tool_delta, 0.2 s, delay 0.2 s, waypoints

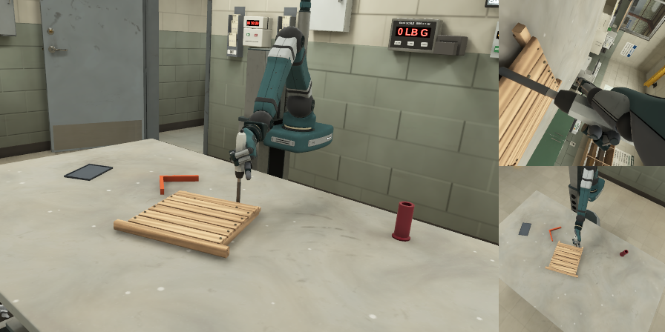R -53 354 1166, -80 37 -47, 48 -6 -87, 0, tips 65 96 79, 21 33 71, 5 34 60. Base. Camera 501, 2 29 96, 100 -6 0

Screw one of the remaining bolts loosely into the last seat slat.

R486501495500501500500t499499502i500502492m500504494 B500500500
